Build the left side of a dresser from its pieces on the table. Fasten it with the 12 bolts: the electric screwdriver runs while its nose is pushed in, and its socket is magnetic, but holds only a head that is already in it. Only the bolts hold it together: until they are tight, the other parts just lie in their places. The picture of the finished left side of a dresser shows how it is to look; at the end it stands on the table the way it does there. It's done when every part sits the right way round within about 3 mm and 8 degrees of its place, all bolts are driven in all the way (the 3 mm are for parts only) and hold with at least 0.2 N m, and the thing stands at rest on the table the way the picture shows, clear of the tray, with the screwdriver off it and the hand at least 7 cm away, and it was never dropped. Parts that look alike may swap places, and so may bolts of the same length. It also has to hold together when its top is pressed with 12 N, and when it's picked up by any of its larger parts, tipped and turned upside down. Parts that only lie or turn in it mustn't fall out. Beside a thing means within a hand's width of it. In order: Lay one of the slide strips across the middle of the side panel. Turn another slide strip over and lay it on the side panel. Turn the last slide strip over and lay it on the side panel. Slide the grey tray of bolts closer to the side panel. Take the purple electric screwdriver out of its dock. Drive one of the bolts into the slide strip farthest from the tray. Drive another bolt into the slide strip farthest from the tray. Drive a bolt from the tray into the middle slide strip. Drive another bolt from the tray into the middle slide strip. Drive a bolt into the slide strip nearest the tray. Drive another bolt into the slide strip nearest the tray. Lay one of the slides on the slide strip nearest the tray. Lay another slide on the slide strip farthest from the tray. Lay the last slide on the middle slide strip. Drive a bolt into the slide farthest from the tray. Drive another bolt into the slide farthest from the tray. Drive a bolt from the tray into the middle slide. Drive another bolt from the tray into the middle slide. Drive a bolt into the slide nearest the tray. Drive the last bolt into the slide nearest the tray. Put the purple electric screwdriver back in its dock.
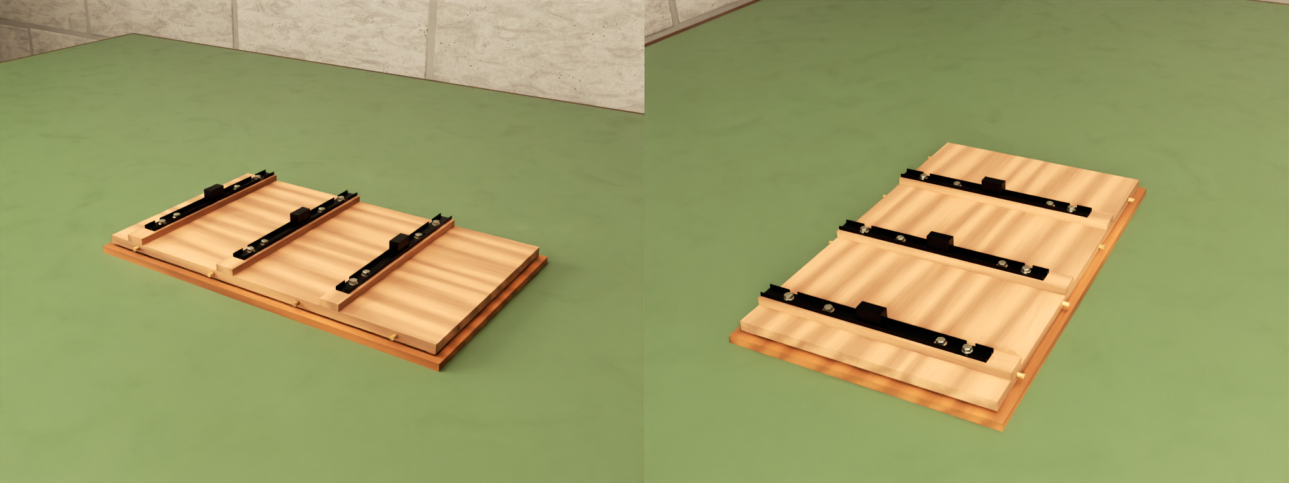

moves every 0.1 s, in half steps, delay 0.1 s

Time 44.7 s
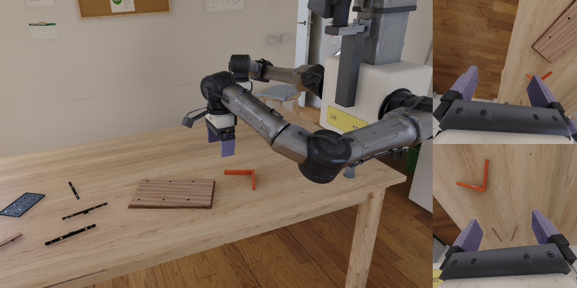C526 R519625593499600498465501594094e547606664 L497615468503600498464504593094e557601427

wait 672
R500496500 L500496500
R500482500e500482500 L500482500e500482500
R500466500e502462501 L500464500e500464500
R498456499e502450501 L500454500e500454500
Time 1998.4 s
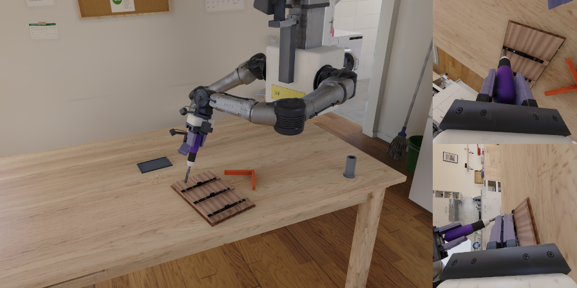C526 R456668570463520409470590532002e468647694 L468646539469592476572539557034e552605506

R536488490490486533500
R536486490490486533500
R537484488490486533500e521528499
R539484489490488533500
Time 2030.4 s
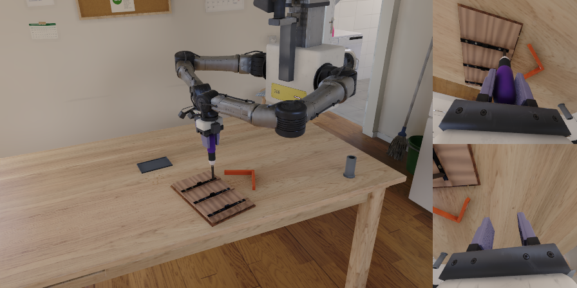C526 R477655597500600498435502576046e452593673 L484652549498600496579504561034e553607506

L500508500
hold
hold
hold
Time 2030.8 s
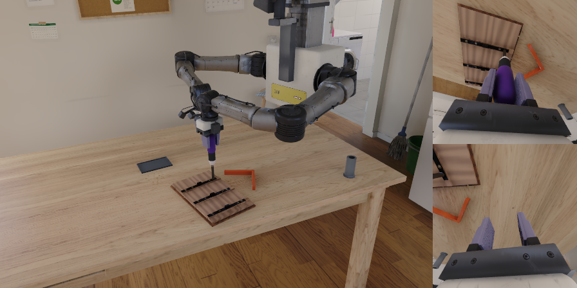C526 R477655597500600498435502576046e452593673 L484652549498600496579504561034e553611506

L500508500
hold
L500508500
hold
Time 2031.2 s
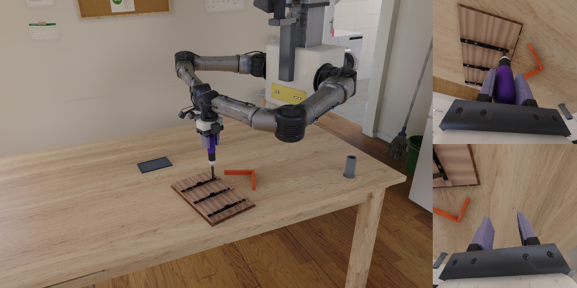C526 R477655597500600498435502576046e452593673 L484653549498600496579503561034e553611506

hold
L500508500
hold
hold
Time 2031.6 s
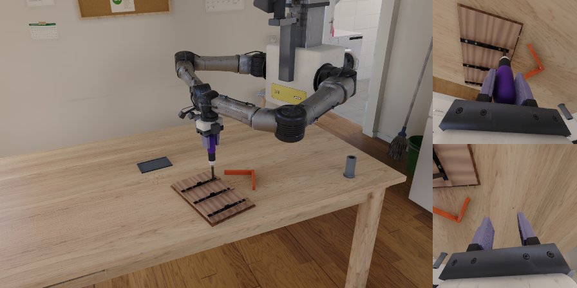C526 R477655597500600498435502576046e452593673 L484653549498600496579503561034e553611506

hold
hold
L500508500
hold
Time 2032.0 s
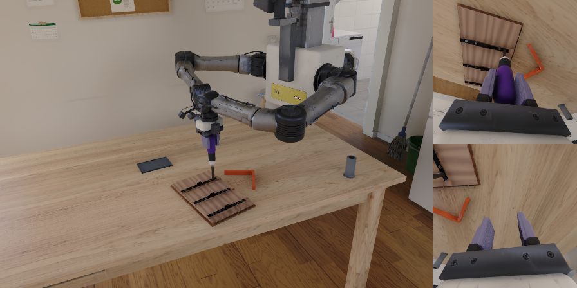C526 R477655597500600498435502576046e452593673 L484653549498600496579503561034e553611506

hold
hold
L500508500
hold
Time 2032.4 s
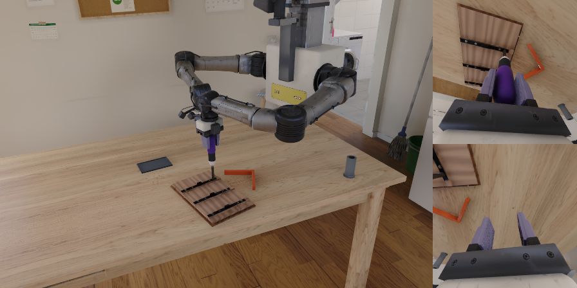C526 R477655597500600498435502576046e452593673 L484653549498600496579503561034e553612506

hold
hold
L500508500
hold
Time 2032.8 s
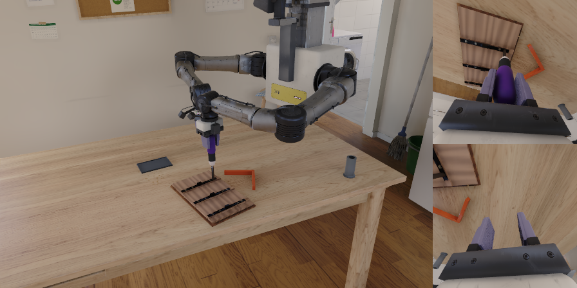C526 R477655597500600498435502576046e452593673 L484653549498600496579503561034e553612506

hold
hold
L500508500
hold
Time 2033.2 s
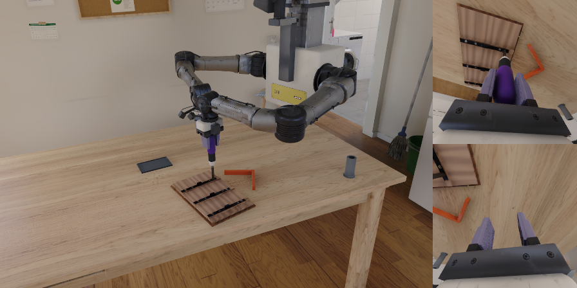C526 R477655597500600498435502576046e452593673 L484653549498600496579503561034e553612507

L500508500
hold
hold
L500510500
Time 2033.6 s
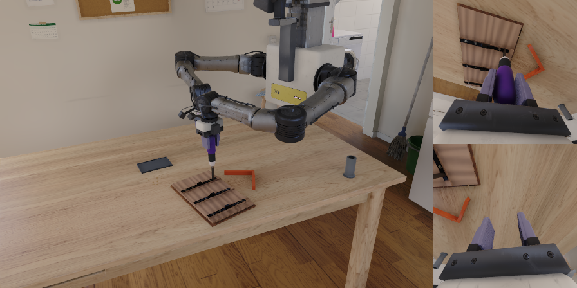C526 R477655597500600498435502576046e452593673 L484653549498600496579503561034e553612507

hold
hold
hold
hold
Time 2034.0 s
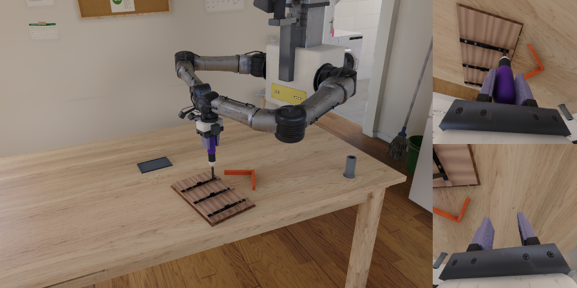C526 R477655597500600498435502576046e452593673 L484654549498600496579503561034e553612507

hold
hold
hold
hold
